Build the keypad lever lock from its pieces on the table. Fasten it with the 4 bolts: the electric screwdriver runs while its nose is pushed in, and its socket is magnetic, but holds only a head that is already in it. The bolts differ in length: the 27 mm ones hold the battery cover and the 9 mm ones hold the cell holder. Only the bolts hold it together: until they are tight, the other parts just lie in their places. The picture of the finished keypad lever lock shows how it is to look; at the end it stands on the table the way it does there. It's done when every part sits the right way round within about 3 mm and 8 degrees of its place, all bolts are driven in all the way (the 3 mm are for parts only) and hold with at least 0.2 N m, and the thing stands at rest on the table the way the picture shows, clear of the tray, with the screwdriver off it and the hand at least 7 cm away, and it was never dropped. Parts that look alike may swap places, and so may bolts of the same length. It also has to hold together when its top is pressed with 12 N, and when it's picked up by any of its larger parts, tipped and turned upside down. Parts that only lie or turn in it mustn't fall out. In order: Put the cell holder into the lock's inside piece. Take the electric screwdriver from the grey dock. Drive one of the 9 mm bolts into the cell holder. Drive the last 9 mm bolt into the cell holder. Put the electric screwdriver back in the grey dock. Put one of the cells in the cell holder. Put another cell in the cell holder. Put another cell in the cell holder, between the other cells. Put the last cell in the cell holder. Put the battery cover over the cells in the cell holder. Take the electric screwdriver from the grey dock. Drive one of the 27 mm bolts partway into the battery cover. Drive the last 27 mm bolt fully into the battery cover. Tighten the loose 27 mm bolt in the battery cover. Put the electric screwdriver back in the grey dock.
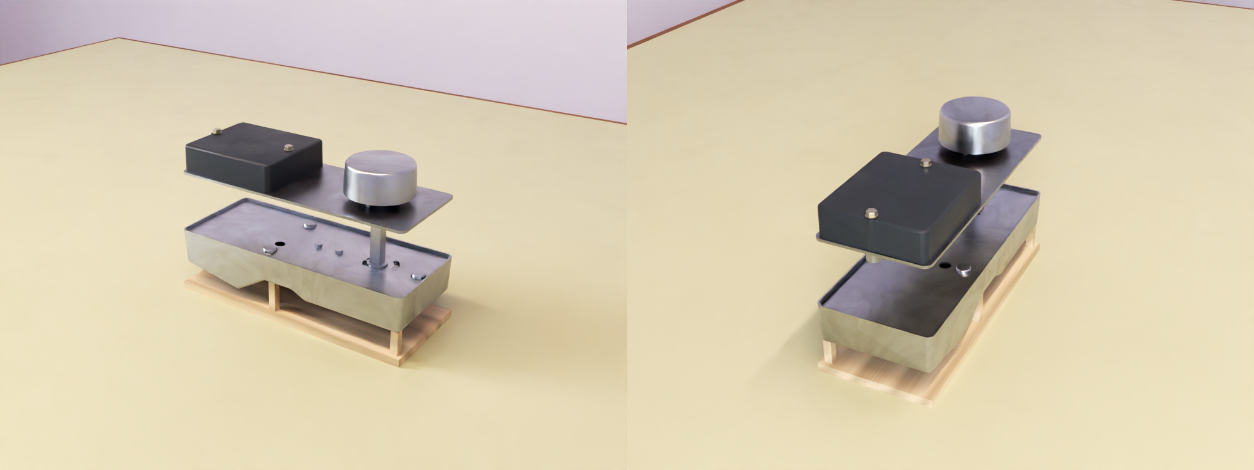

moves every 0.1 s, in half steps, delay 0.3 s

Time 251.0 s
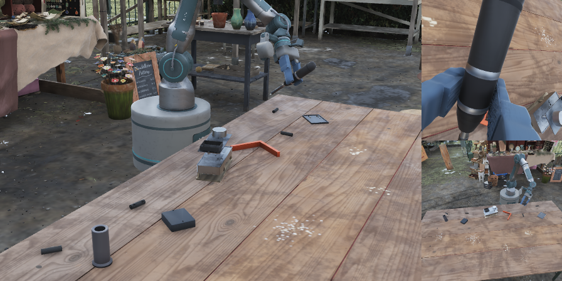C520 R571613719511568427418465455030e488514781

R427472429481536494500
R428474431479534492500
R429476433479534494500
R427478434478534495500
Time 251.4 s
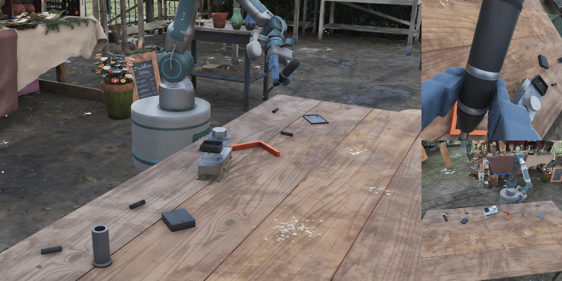C520 R555608703492557418407465485030e487514779

R429480433477534494500
R428482434476534495500
R428486438476532497500
R427488436476532496500
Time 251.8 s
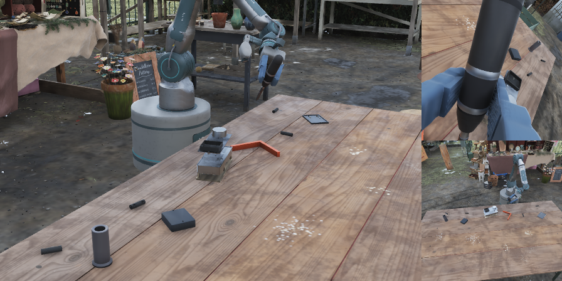C520 R542604691477546414405469508030e488515775

R427490435474532498500
R427488433474532497500
R426490434474530499500
R423494432473530499500
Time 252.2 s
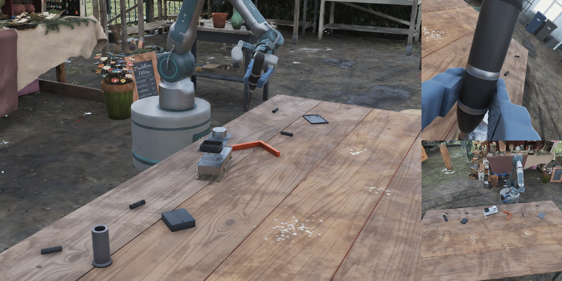C520 R528602677459534415409475534030e493517768

R421502431471530501500
R422508428471528501500
R424514430471526503500
R428518431470526503500
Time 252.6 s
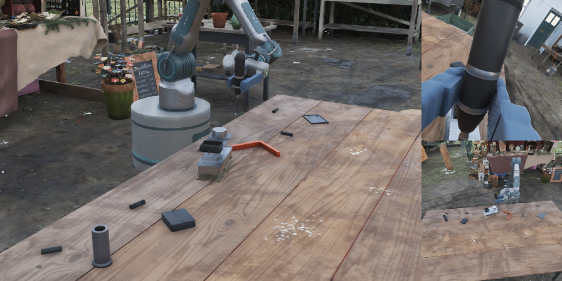C520 R513602663442519421419484556030e499522757

R437526440474522504500
R454536457480514502500
R472538476487508503500
R489538494
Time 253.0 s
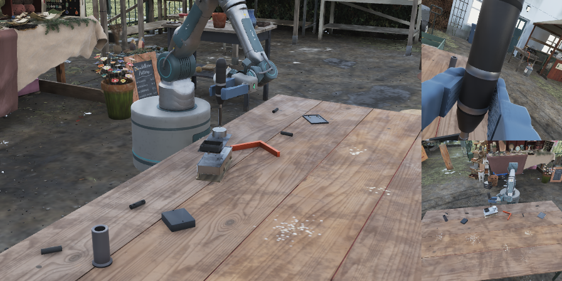C520 R498606649428504430430495571030e504532740

R499528501
R500512506
R499500504
hold
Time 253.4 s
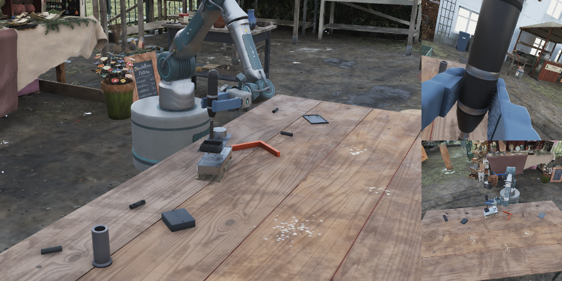C520 R495614646426498433433498574030e507538732

R499496501499500499500
hold
hold
hold
hold
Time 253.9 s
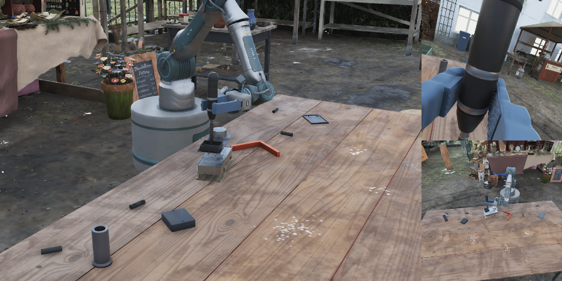C520 R495615646426499433433499574030e507538732

hold
hold
hold
hold
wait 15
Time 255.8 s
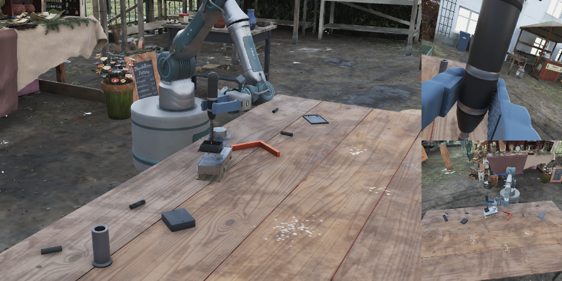C520 R495615646426499433433499574030e507539732

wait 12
R501496504
R503498503
R504500504
R503502503
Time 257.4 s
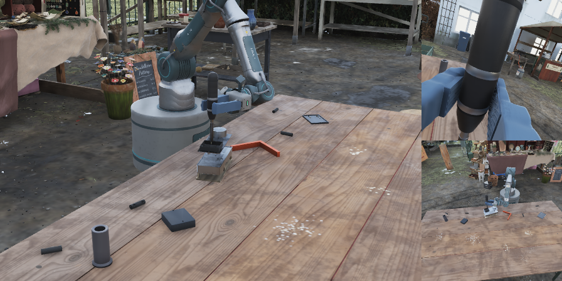C520 R495615646426499433433499574030e507539732

hold
R500498503
hold
hold
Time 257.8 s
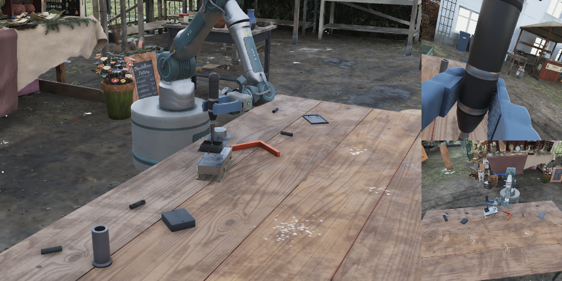C520 R496616646426499433433499574030e508539732

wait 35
R500494503
hold
hold
hold
R500498503
R500500503
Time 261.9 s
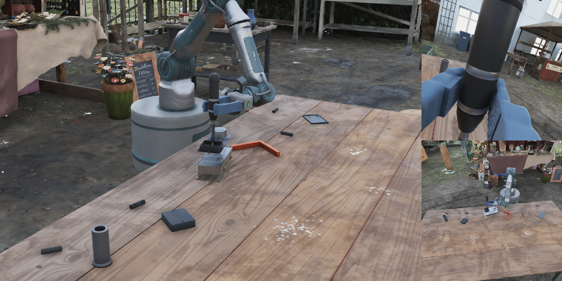C520 R496616646426499433433499574030e508539732

hold
R499500501
hold
R499500501
hold
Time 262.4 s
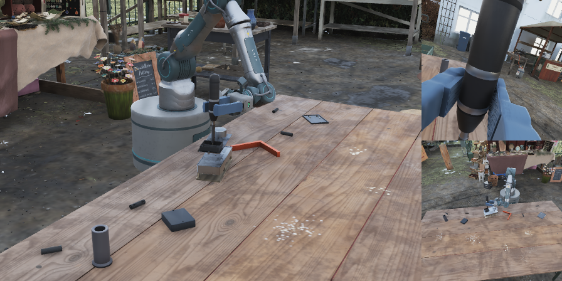C520 R496616646426499433433499574030e509540732

R499498504
R500496503
hold
hold
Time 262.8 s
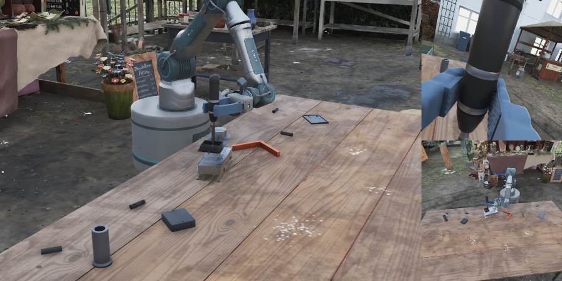C520 R496617646426499433433499574030e509540731

hold
R497496503
hold
hold
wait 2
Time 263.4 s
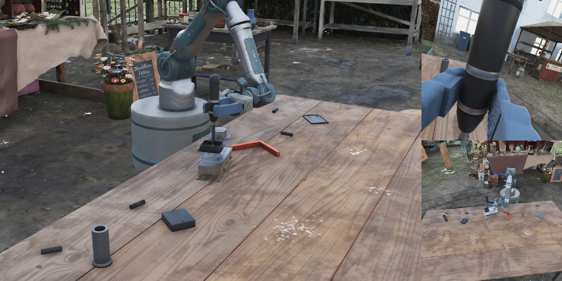C520 R496617646426499433433499574030e509540731

hold
hold
R499494504
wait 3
R499498501
hold
R497498503
R499500504
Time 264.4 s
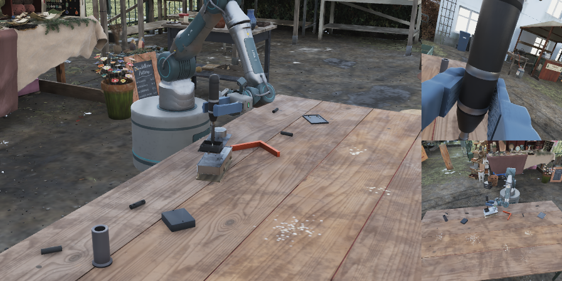C520 R496617646426499433433499574030e509540731

R500496503
R500496503
hold
hold
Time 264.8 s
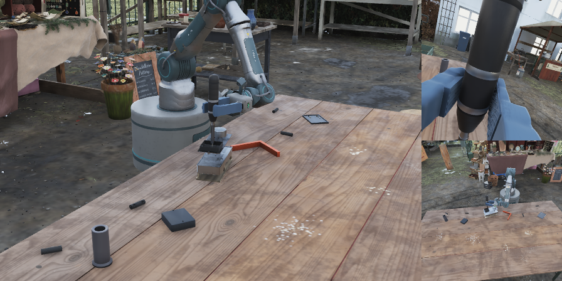C520 R496617646426499433433499574030e509540731

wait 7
R500494503
R500492503
hold
R497496503
R497500503
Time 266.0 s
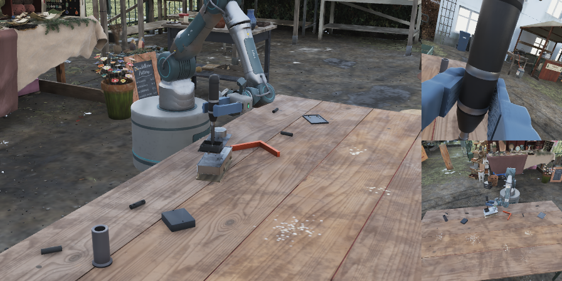C520 R496616646426499433433499574030e509540732

hold
R500498503
R500500503
hold
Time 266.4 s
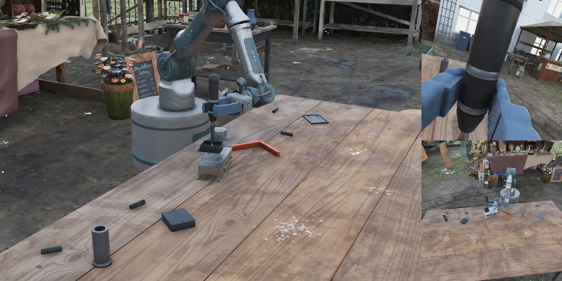C520 R496617646426499433433499574030e509540731

R500496503
hold
hold
hold
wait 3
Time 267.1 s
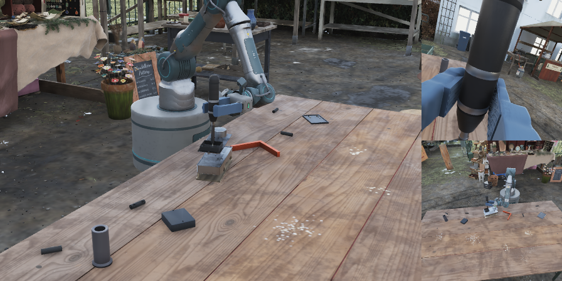C520 R496617646426499433433499574030e509540731

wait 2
R499498501
R499500501
R500502503
R500500503
R500500503
R497500503
R497500503
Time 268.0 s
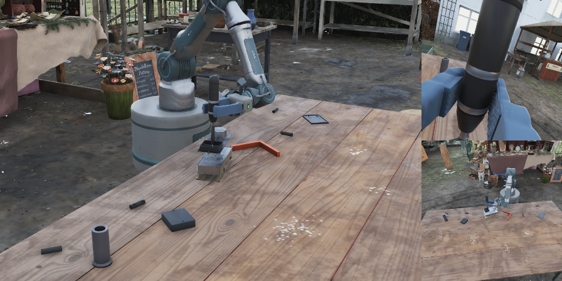C520 R496617646426499433433499574030e509540731

R499502501
hold
R499500501
R500498503
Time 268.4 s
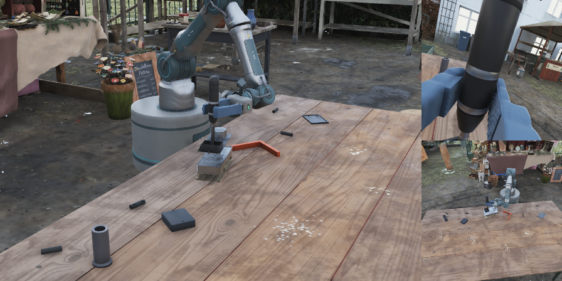C520 R496618646426499433433499574030e509541731

hold
hold
hold
hold
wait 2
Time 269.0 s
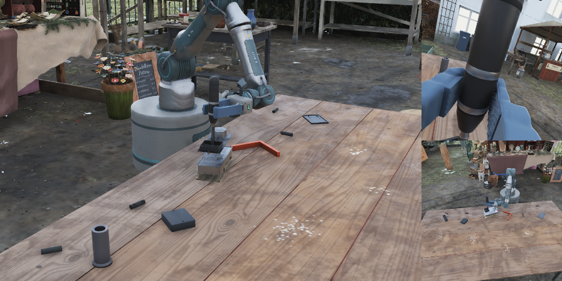C520 R496618646426499433433499574030e509541731

hold
R499500501
hold
R497500500
hold
R497498503
R499498504
hold
R500500503
R499500501500498500500
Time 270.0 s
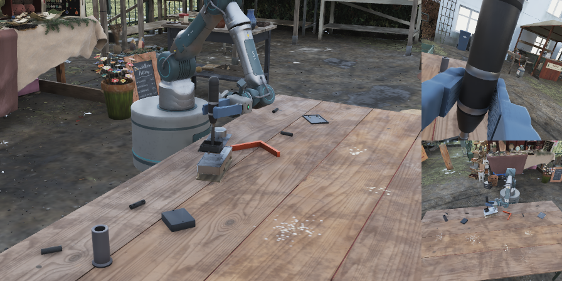C520 R496618646426499433433499574030e509540731

R496500502
R496500504
R499500504
R502500504
hold
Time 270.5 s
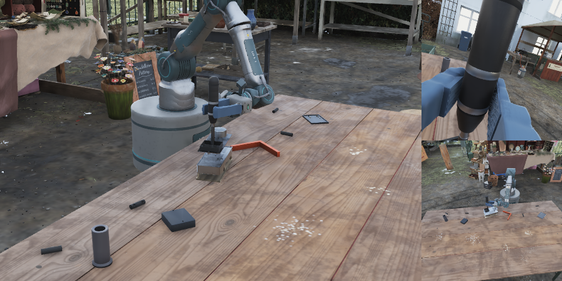C520 R496618646427499432432500573030e509540731

R500500503
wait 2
R500500506
hold
R501500504
R503500503
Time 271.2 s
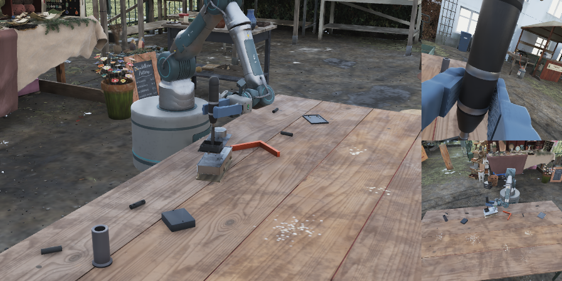C520 R496618646427499432432499573030e509540731

hold
R501502501
R503500500
R501500499
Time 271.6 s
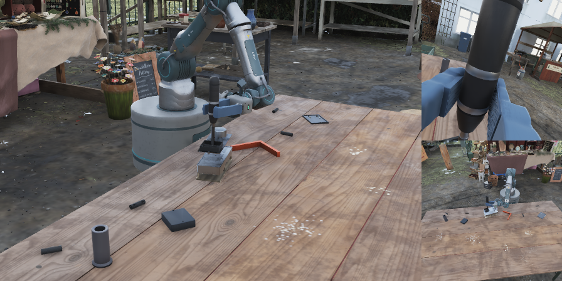C520 R496618646427498432432499573030e509541731

R499500501
hold
R499498504
hold
